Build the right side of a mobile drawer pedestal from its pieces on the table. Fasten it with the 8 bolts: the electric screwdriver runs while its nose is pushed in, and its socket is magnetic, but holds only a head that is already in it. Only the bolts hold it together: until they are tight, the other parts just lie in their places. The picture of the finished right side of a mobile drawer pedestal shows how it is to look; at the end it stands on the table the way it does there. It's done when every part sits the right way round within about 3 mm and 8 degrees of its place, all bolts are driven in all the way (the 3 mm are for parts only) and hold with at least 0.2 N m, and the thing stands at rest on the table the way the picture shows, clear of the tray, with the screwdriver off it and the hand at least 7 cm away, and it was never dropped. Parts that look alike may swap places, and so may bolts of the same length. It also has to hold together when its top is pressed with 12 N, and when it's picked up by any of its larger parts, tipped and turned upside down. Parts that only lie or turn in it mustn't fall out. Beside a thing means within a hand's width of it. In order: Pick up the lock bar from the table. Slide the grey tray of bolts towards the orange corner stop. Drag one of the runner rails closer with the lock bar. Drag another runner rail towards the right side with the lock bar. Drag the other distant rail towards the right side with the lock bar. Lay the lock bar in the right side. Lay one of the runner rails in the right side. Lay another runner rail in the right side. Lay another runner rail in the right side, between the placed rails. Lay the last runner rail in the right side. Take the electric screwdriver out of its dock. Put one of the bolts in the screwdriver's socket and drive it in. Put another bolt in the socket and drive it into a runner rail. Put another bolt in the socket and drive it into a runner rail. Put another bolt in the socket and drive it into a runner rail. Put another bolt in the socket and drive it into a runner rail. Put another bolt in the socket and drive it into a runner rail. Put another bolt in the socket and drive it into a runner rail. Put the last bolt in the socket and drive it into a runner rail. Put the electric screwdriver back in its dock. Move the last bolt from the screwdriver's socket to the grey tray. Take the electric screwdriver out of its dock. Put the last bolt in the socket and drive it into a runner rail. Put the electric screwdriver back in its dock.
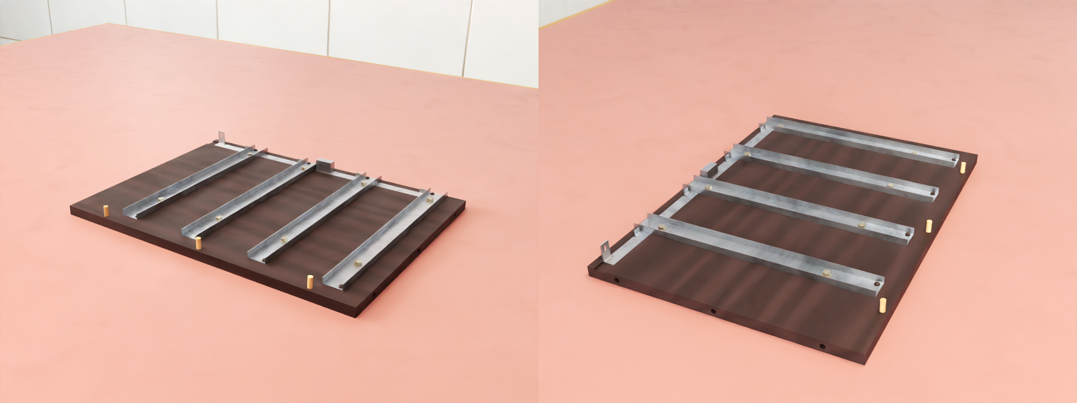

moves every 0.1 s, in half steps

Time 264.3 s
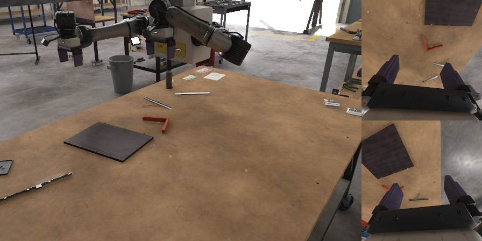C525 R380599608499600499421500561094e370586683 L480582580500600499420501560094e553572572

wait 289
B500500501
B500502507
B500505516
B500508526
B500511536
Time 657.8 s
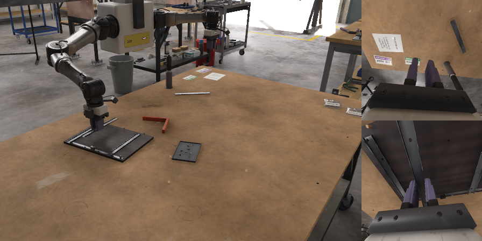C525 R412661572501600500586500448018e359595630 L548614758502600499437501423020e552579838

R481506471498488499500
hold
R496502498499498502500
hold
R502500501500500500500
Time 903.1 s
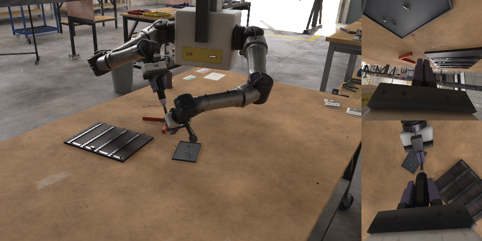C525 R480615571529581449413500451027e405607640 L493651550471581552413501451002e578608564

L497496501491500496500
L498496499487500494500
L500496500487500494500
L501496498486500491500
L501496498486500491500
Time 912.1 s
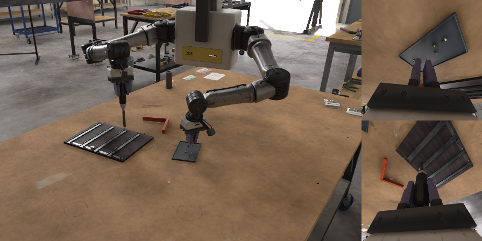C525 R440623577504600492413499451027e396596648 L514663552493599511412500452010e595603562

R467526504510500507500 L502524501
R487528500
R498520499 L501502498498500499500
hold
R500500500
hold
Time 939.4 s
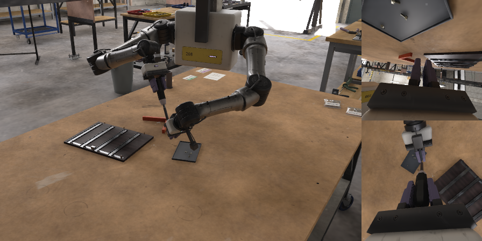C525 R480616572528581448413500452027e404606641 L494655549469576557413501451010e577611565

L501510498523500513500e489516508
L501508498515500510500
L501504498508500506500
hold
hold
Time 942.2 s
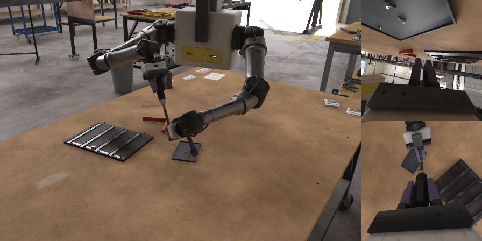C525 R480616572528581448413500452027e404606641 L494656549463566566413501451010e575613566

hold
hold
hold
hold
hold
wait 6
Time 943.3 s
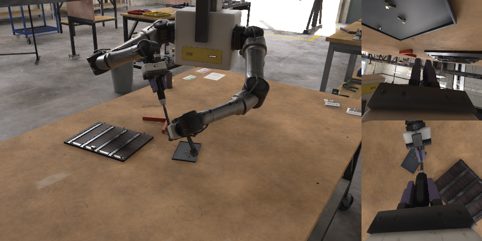C525 R480616572528581448413500452027e404606641 L494656549463566566413501451010e575613566

hold
R496498498
R486500493504500502500 L501500498496504503500
R469504485507500503500 L504500500491510505500
R448508475512500508500 L506498501484520510500
R430512466515500510500 L511498501480528515500
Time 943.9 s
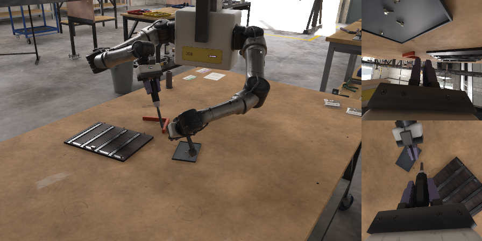C525 R472617568525585454413499451027e403605641 L495656549466569564409492460010e576613566

R417512460519500511500 L513496500474536521500
R413514460521500512500 L516496499468544525500
R412512462521500512500 L518498500463552526500
R412510462521502512500 L518500500462558528500
R412506462521502512500 L518500500462560528500e519486493
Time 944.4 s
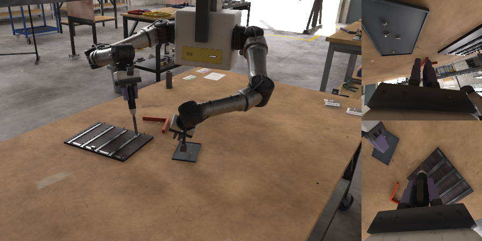C525 R449621558516594471413500452027e402599640 L499656548475581554407465509010e580611565

R412504462521500512500 L518502500465562527500
R411502464521500512500 L519502498465564526500
R411502464520500514500 L518504495466566524500
R410498461520500514500 L516504494467566522500
R415500464519500511500 L517506493470566521500
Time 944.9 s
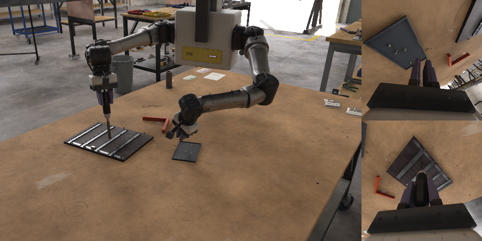C525 R426622549505599490413500451027e406592633 L503657547484591539439460568010e584609564

R434510470515502510500 L517506493471568519500e513488495
R454524480510502507500 L516506494472570517500
R478530490505500504500 L513504495472572516500
R493526497 L513504495473572514500
R501516498 L512504494475572510500
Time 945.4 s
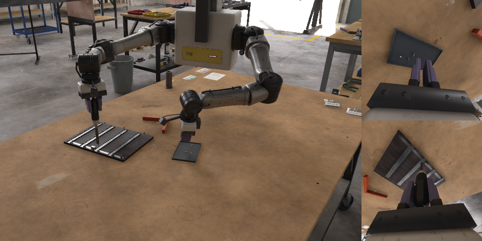C525 R418628545501600496413499452027e410591628 L506658546491597524499476597010e587607563

L510504494478572509500
L510504494479574507500e507484495
Re498492499 L511504492479574507500
L511504492480574506500
L508504493480574504500
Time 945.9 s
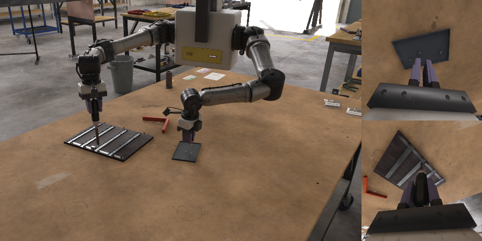C525 R418628545501600496413499452027e410591628 L508659544496600509561495579010e589603562

L505506494479574501500
L505506494480574499500
L504506495481574498500
L504506495484574497500
L502506496485568495500
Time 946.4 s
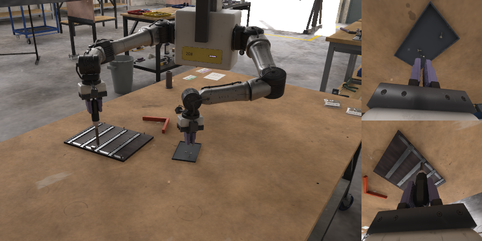C525 R418628545501600496413499452027e410591628 L510660544499600494597503524010e590601561

L502508496487560496500e502486496
L502510496488548497500
L503516495493534497500
L501524498496520498500
L500528500
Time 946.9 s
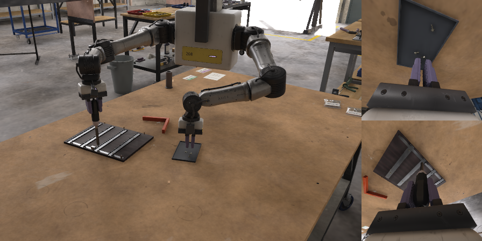C525 R418628545501600496413499452027e410591628 L510665543498599487600500491010e591600561

L500518500
L500506500
hold
hold
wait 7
R499502502
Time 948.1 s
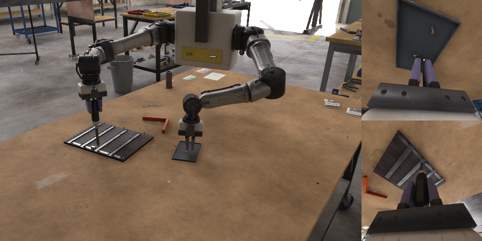C525 R418628545501600496413499452027e410591628 L510666543498599487600501491010e591601561

R500510504
R499514506
R500512504
R501508503
R501506498
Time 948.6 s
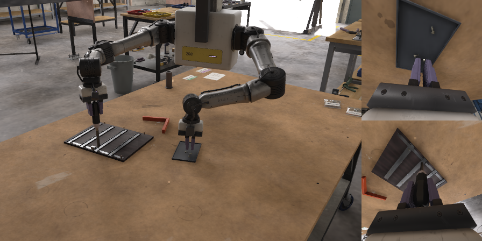C525 R418631546501600496413499452027e409592629 L510666543498599487600501491010e591601561

R501506498
R501504498
R501504498
hold
hold
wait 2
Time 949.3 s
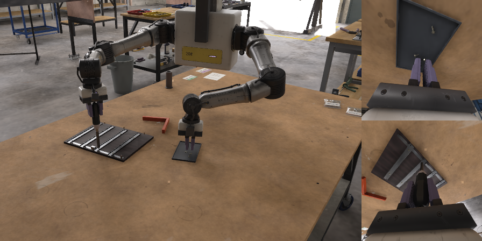C525 R418632546501600496413499452027e410593628 L510666543498599487600501491010e591601561

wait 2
R500500500
R499498502
hold
R499500502
R499500502
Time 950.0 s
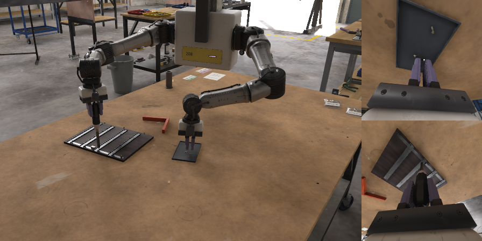C525 R418632546501600496413499452027e410593629 L510666543498599487600501491010e591601561

R499502502
hold
R500504500
hold
hold
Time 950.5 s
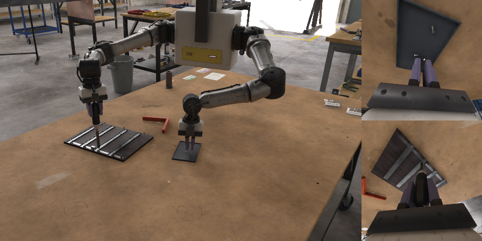C525 R418632546502600496413500452027e409593629 L510666543498599487600501491010e591601561

R500504500
hold
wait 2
R501502498
R499502497
R500500496
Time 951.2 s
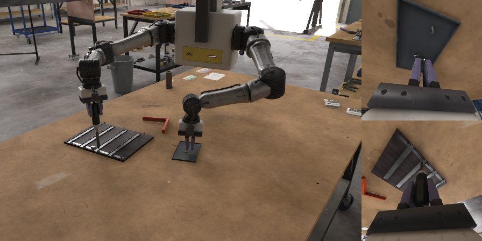C525 R418632546502600496413500452027e410593628 L510666543498599487600501491010e591601561

R502500496
R504502497
R504502500
hold
R505502504500498500500
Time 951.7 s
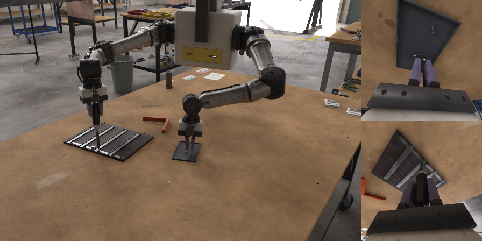C525 R418632545501600496413499452027e410593628 L510666543498599487600501491010e591601561

R504502506
hold
R497502505
R496502505
R495502502
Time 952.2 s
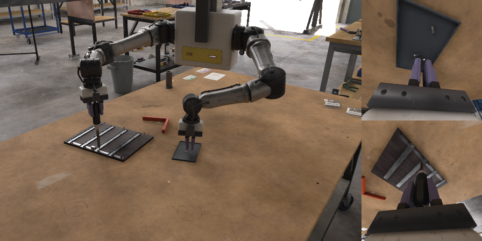C525 R418632546501600496413499451027e409593629 L510666543498599487600501491010e591601561

R496502500
R496500498
R497496496
R498496495
R501496494
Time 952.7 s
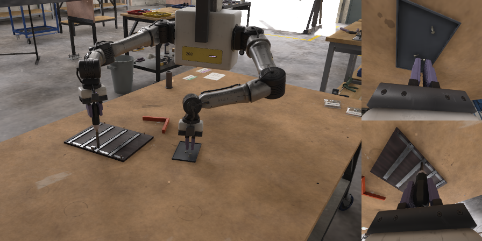C525 R418632546501600497413500451027e410593629 L510666543498599487600501491010e591601561

hold
R501498498
R500500500
R502500501
hold
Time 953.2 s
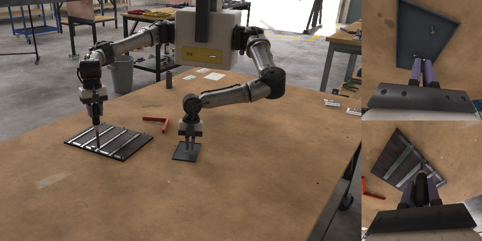C525 R418632546501600497413499451027e410593628 L510666543498599487600501491010e591601561

R500498500
hold
hold
R500498500
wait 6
R500500500
R500504500
R500506500
R500506500
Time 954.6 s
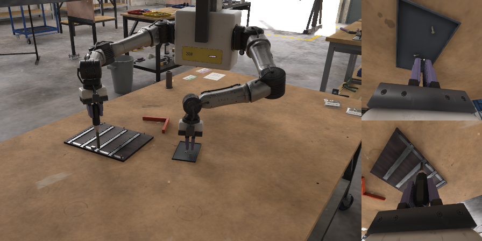C525 R418633546501600497413499451027e410593629 L510666543498599487600501491010e591601561

R500508500
R500510500
R500510500
R502512501
hold
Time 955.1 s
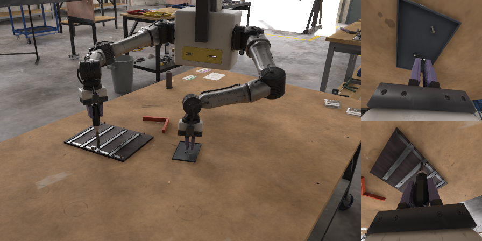C525 R418633546501600497413500451027e410594629 L510666543498599487600501491010e591601561

hold
hold
hold
hold
hold
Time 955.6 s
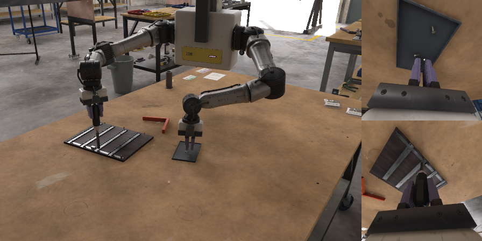C525 R418634546501600497413499451027e410594629 L510666543498599487600501491010e591601561

hold
hold
hold
hold
hold
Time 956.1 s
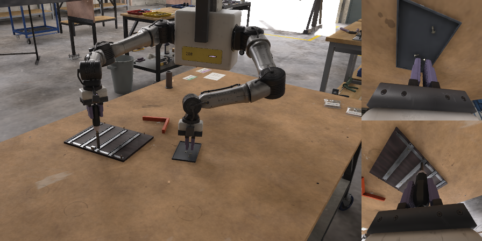C525 R418634546501600497413499451027e410594629 L510666543498599487600501491010e591601561

hold
hold
hold
hold
hold
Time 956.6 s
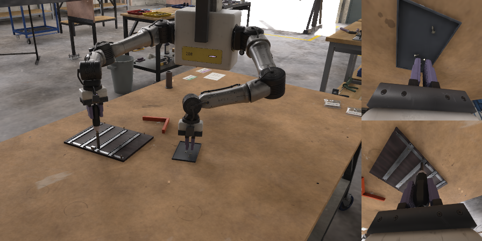C525 R418634546501600497413499451027e410594629 L510666543498599487600501491010e591601561

hold
hold
hold
R500508500
hold
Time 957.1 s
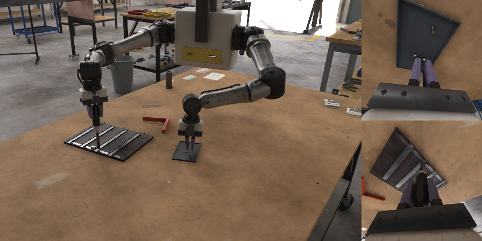C525 R418634546501600497413499451027e410594629 L510666543498599487600501491010e591601561

R500510500
hold
hold
hold
R502510501
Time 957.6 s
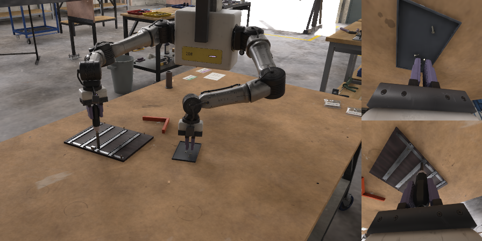C525 R418634546501600497413500451027e410594629 L510666543498599487600501491010e591601561

hold
R500512500
hold
hold
hold
